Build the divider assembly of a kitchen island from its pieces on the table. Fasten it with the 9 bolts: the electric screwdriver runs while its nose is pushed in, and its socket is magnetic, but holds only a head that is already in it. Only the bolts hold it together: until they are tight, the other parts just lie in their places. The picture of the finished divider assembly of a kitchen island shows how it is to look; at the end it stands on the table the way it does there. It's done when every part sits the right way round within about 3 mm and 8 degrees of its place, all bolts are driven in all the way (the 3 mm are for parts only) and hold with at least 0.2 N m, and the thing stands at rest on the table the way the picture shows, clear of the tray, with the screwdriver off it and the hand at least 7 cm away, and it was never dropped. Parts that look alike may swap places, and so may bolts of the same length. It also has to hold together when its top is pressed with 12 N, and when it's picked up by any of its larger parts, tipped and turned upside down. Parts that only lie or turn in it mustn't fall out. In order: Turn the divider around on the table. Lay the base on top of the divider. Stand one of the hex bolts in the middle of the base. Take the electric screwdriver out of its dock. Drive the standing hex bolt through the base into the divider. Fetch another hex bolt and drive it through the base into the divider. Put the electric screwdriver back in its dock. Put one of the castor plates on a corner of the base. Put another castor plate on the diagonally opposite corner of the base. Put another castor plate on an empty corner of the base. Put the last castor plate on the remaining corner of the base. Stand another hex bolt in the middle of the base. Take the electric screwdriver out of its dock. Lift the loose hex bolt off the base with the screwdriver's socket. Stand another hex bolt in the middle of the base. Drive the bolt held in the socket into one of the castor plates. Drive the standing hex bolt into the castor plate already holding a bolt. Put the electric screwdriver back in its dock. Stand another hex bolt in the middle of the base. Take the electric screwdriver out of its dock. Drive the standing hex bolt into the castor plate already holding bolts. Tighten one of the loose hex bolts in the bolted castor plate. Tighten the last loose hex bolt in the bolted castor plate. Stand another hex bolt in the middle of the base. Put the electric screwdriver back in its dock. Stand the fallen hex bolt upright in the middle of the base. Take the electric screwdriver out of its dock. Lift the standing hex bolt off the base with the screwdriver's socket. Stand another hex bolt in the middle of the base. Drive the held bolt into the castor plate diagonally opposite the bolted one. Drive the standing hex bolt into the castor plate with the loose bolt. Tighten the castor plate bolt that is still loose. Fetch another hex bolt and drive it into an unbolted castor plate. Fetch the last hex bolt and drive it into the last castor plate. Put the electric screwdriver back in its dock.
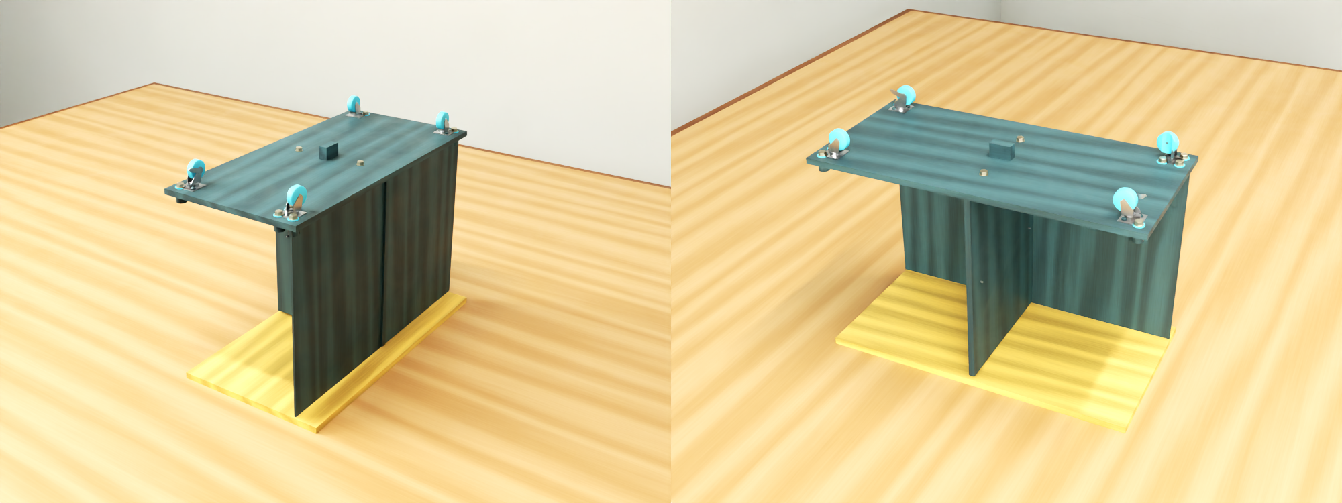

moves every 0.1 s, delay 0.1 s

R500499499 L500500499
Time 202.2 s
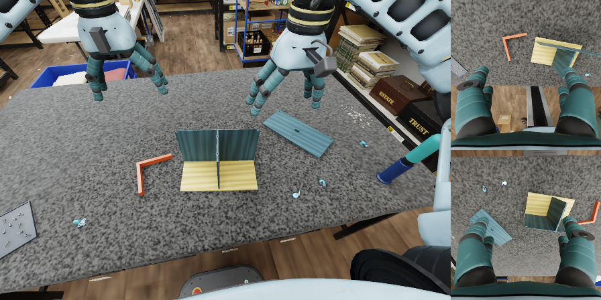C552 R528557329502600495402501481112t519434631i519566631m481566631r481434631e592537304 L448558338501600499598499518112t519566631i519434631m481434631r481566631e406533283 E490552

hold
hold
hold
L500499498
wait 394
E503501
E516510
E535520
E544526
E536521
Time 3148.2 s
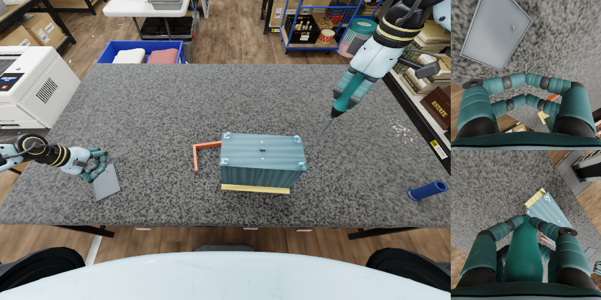C558 R570573334504600498430501429007t522489628i519512629m481506627r481492628e615544276 L391645324529593524536467587000t519506609i519493609m481494609r481506609e372553245 E500558

L528441500
L532447501
L536454501498500499500
L541462501497499498500
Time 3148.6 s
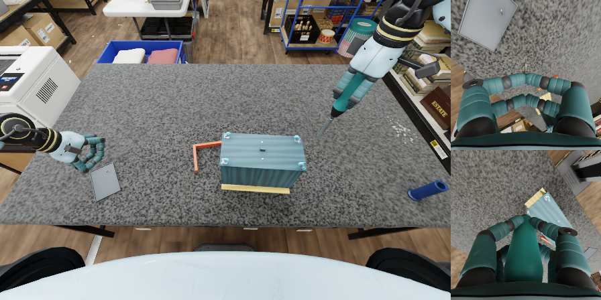C558 R570573334504600498430501429007t522489628i519512629m481506627r481492628e615544277 L400627325529593524536467587000t519506609i519493609m481494609r481506609e371548240 E500558

L547470501496498497500
L554478502495497496500
L560486502494497496500
L564492503493497496500
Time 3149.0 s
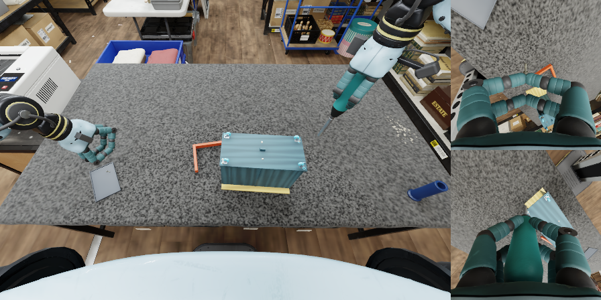C558 R570573334504600498430501429007t522489628i519512629m481506627r481492628e615544277 L415618326530593520533470589000t519506609i519493609m481494609r481506609e371548242 E500558

L567497502493496495500e507515540
L569499502494496495500
L569500500494496495500
L570500500494496495500
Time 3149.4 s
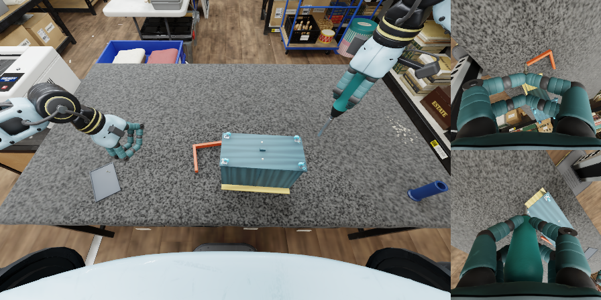C558 R570573334504600498430501429007t522489628i519512629m481506627r481492628e615544276 L436617326534593514528475593000t519506609i519493609m481494609r481506609e373553253 E500558

L572501500494497495500e521515549
L573501501494497495500
L574501500494497495500
L573501500494496495500
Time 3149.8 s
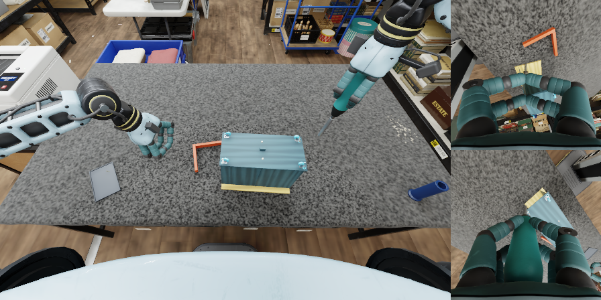C558 R570573334504600498430501429007t522489628i519512629m481505627r481492628e615544276 L459617327538592509523481595000t519506609i519493609m481494609r481506609e379558269 E500558

L572501501495496495500
L571502501495496494500
L570503502495496494500
L571503502495496494500
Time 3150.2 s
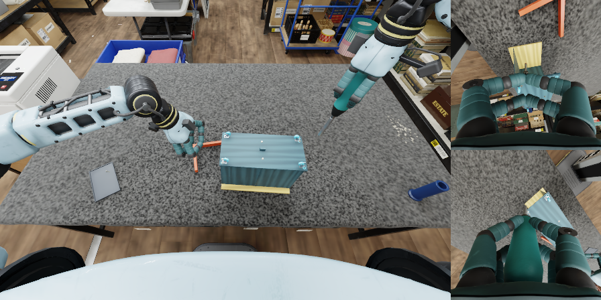C558 R570573334504600498430501429007t522489628i519512629m481505627r481492628e615544276 L482617327542590505518486597000t519506609i519493609m481494609r481506609e390562284 E500558

L571503503495496494500
L571503503495496494500
L570504502495496494500
L569504502495496494500
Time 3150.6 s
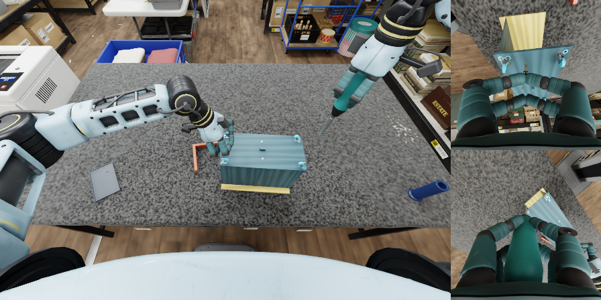C558 R570573334504600498430501429007t522489628i519512629m481505627r481492628e614544276 L505618328547588501514492599000t519505609i519493609m481494609r481506609e406567295 E500558

L569503502496496494500
L566502501496496494500i500506496e555505513
L560501500496496494500
L551501499497496495500
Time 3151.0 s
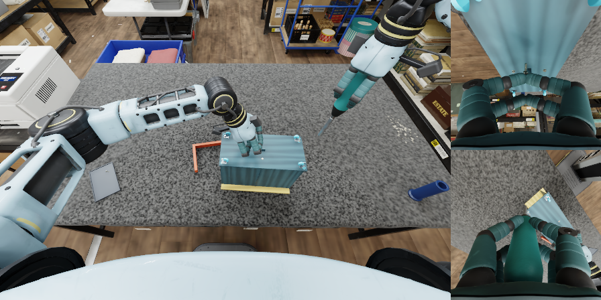C558 R570573334504600498430501429007t522489628i519512629m481505627r481492628e614544276 L527619329552585498510497599000t519505609i519493609m481494609r481506609e424570301 E500558

L539501499498497496500
L527501500499498497500
L514500500
hold
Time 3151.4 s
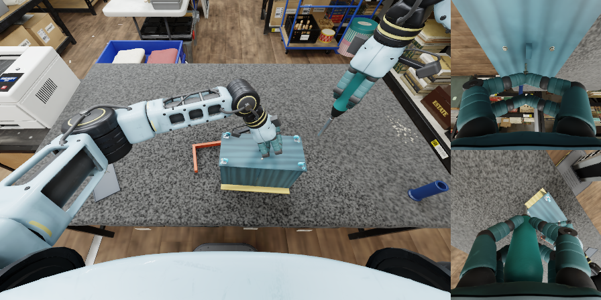C558 R570573334504600498430501429007t522489628i519512629m481505627r481492628e614544276 L540620329555583497507500600000t519505609i519494609m481494609r481506609e436571303 E500558

hold
hold
hold
hold
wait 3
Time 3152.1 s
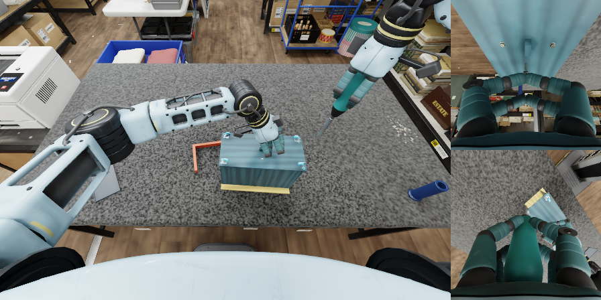C558 R570573334504600498430501429007t522489628i519512629m481505627r481492628e614544276 L541620329556583497506499600000t519505609i519494609m481494609r481506609e438571302 E500558

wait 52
L500501499500500493500
L501502499499500483500
L501504499498500474500
L500505500498499470500
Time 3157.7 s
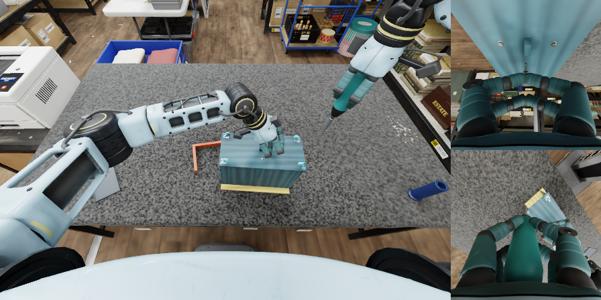C558 R570573334504600498430501429007t522489628i519512629m481505627r481492628e614544276 L542620329563577496507499600000t519505609i519494609m481494609r481506609e436573302 E500558

L497505501499499475500
L493504501500499484500
L492501500
L492499500500499498500
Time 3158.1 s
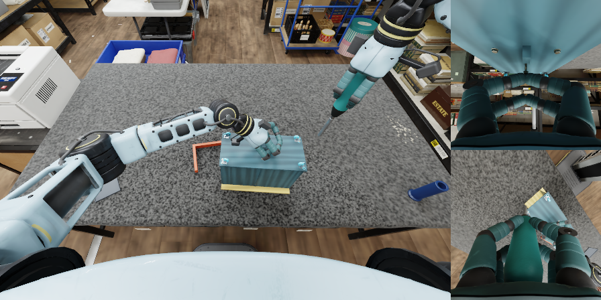C558 R570573334504600498430501429007t522489628i519512629m481505627r481492628e615544276 L543621330580559496506499600000t519505609i519494609m481494609r481506609e429583296 E500558

L494497499500500505500
L495497500501500512500
L496497499501500516500
L497499500501500516500
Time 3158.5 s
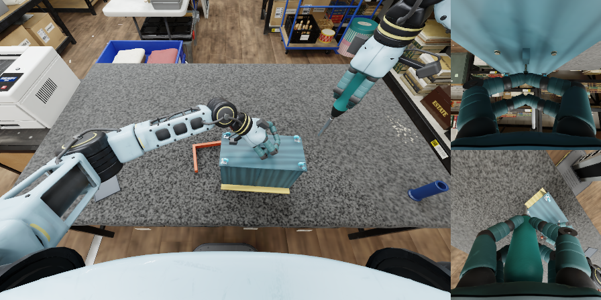C558 R570573334504600498430501429007t522489628i519512629m481505627r481492628e614544276 L541621330577564496506499600000t519505609i519494609m481494609r481506609e428582296 E500558

L497499500501500512500
L496500500
L496500499
hold
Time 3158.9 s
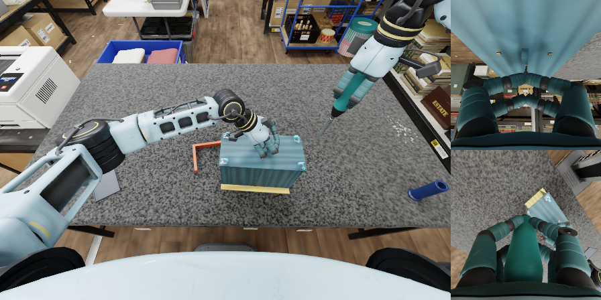C558 R570573334504600498430501429007t522489628i519512629m481505627r481492628e614544276 L539621330568573497506499600000t519505609i519494609m481494609r481506609e431577299 E500558

hold
L500499498
hold
hold
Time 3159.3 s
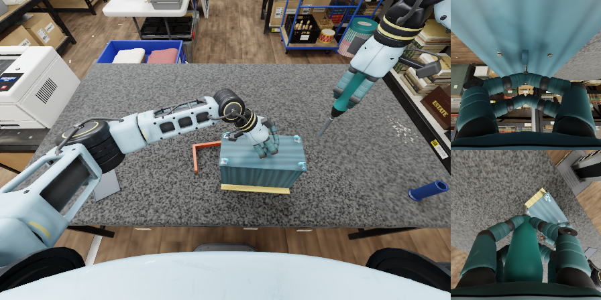C558 R570573334504600498430501429007t522489628i519512629m481505627r481492628e614544276 L539621330568573497506499600000t519505609i519494609m481494609r481506609e431577300 E500558

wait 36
L498500499
L498501499
L497502499
L498502499
L498502499
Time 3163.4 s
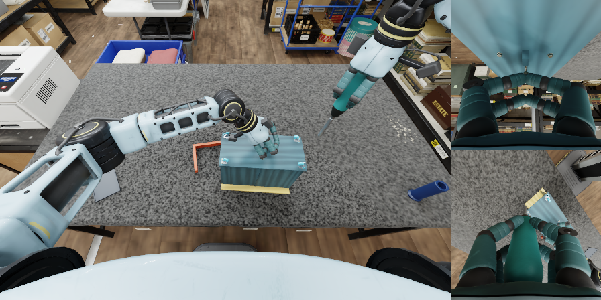C558 R570573334504600498430501429007t522489628i519512629m481505627r481492628e614544276 L539622330568573497506499600000t519505609i519494609m481494609r481506609e431577299 E500558

L499502498
L499502498
L499502498
L499502498
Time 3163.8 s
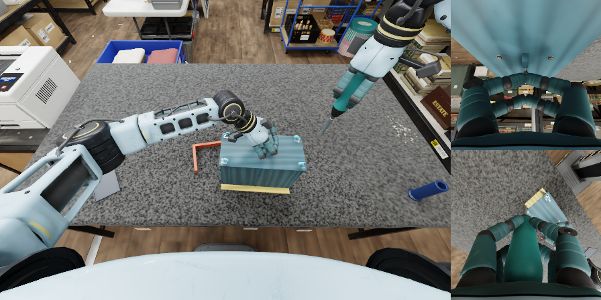C558 R570573334504600498430501429007t522489628i519512629m481505627r481492628e614544276 L539623330568573497506499600000t519505609i519494609m481494609r481506609e431577299 E500558

L499502499
L499502499
L499502499
hold
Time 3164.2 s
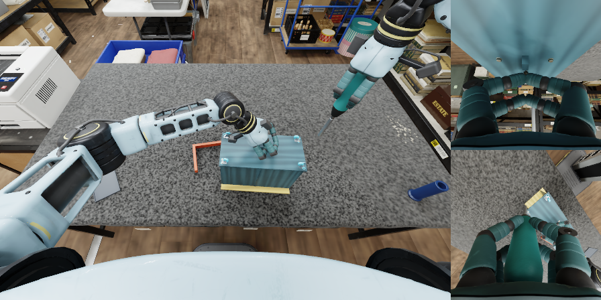C558 R570573334504600498430501429007t522489628i519512629m481505627r481492628e614544276 L539624330568573497506499600000t519505609i519494609m481494609r481506609e431578299 E500558

L498501498
hold
hold
hold
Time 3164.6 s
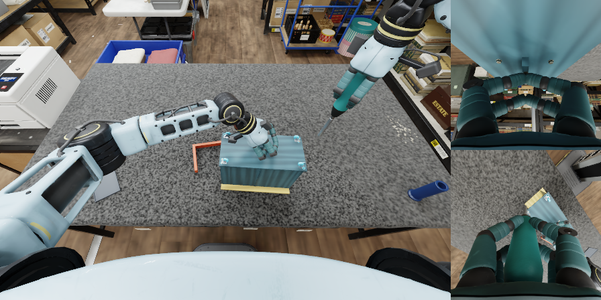C558 R570573334504600498430501429007t522489628i519512629m481505627r481492628e614544276 L539624330568573497506499600000t519506609i519494609m481494609r481506609e431578299 E500558

L499500499
hold
hold
hold
hold
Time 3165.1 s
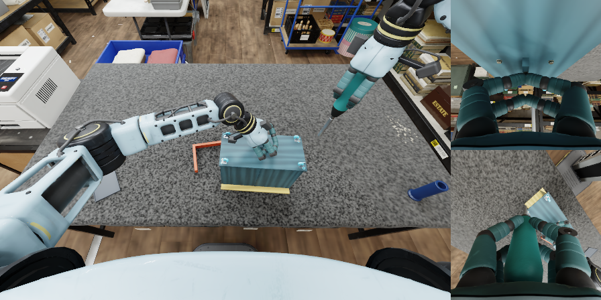C558 R570573334504600498430501429007t522489628i519512629m481505627r481492628e614544276 L539624330568573497506499600000t519506609i519494609m481494609r481506609e431578299 E500558

hold
L499499498
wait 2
L499498499
hold
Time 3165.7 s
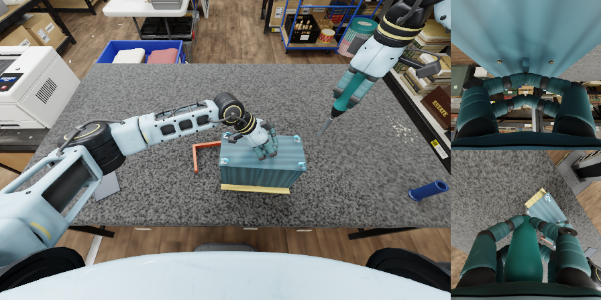C558 R570573334504600498430501429007t522489628i519512629m481505627r481492628e614544276 L539624330568573497506499600000t519506609i519494609m481494609r481506609e431578299 E500558

hold
hold
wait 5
L498499498
hold
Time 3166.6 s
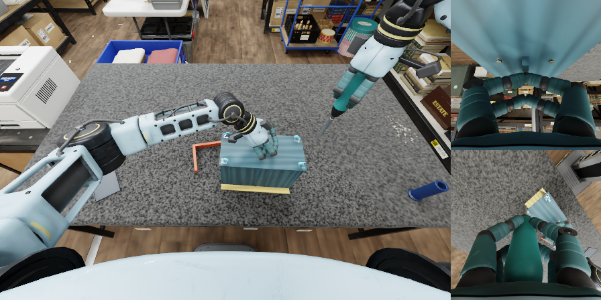C558 R570573334504600498430501429007t522489628i519512629m481505627r481492628e614544276 L539624330568573497506499600000t519505609i519494609m481494609r481506609e431578299 E500558

hold
L499499498
hold
hold
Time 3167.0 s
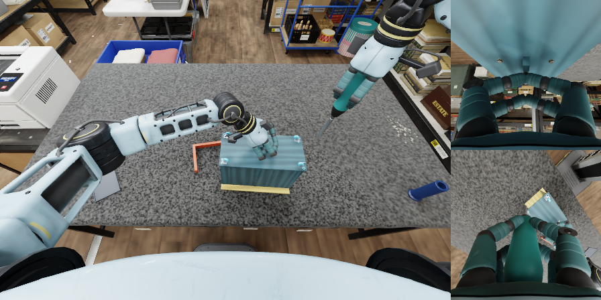C558 R570573334504600498430501429007t522489628i519512629m481505627r481492628e614544276 L539624330568573497506499600000t519505609i519494609m481494609r481506609e431578299 E500558

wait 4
Lt500499499i500503498m500502498r500498498
Lt500502500i500499500m500498500r500502500
Lt500504500i500496500m500496500r500504500
Lt500504500r500504500
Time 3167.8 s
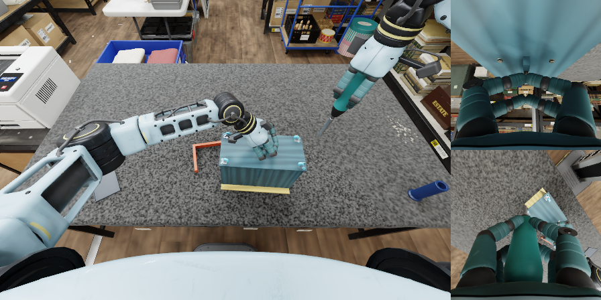C558 R570573334504600498430501429007t522489628i519512629m481505627r481492628e614544276 L539624330568573497506499600000t519507609i519493609m481493609r481507609e431578299 E500558

hold
Li500499500
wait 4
L498498499
L496495499
L495489499
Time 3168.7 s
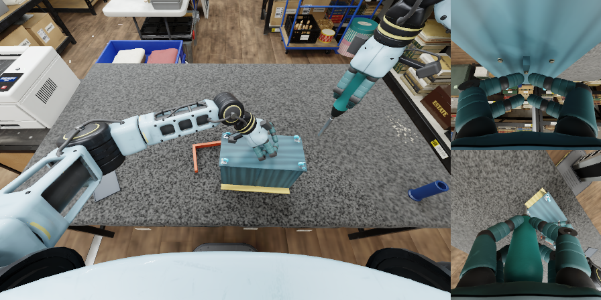C558 R570573334504600498430501429007t522489628i519512629m481505627r481492628e614544276 L539624330568573497506499600004t519510609i519490609m481490609r481510609e431578299 E500558

L494483499
L496482499500500504500
L500485498501500511500t500501500i500499500m500499500r500501500
L504490498501500517500
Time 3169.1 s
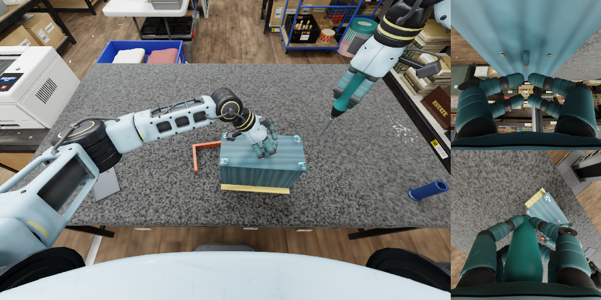C558 R570573334504600498430501429007t522489628i519512629m481505627r481492628e614544276 L538620330567574497506499600004t519510609i519490609m481490609r481510609e429576300 E500558

L507495499501500521500
L508497498501500523500i500499500m500499500
L508498498502500524500t500501500r500501500
L508499498502500524500
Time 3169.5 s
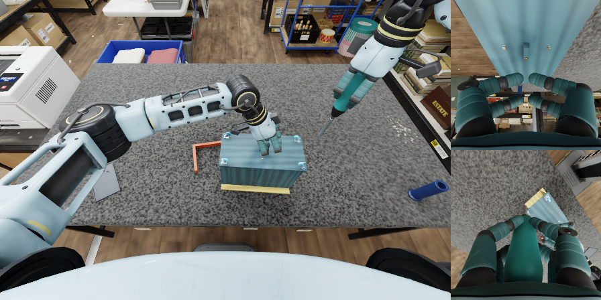C558 R570573334504600498430501429007t522489628i519512629m481505627r481492628e614544276 L539618330551586497506500600006t519511609i519489609m481489609r481511609e438569303 E500558

L509498498502500524500i500499500m500499500
L508498498502500523500
L507498498502500520500
L505499498502500514500
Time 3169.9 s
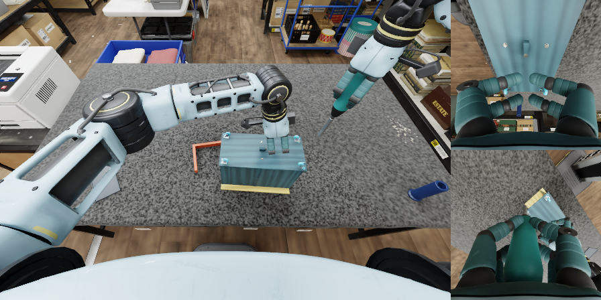C558 R570573334504600498430501429007t522489628i519512629m481505627r481492628e614544276 L541619330527596498506500600007t519512609i519488609m481488609r481512609e453561304 E500558

L502499498502500508500
hold
hold
hold
